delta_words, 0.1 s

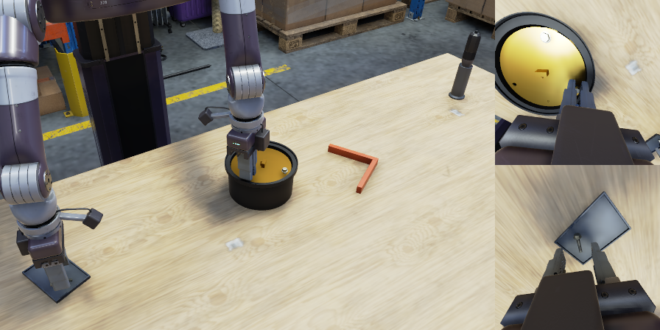R -352 717 586, 0 100 1, -31 -1 95, 46. L 1 664 821, 2 100 1, -42 1 -91, 9. Base. Camera 1517, 0 62 79, 100 0 0

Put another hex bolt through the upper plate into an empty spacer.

R right 0 L down 3 away 1 tipaway 0 close 9 B500500500
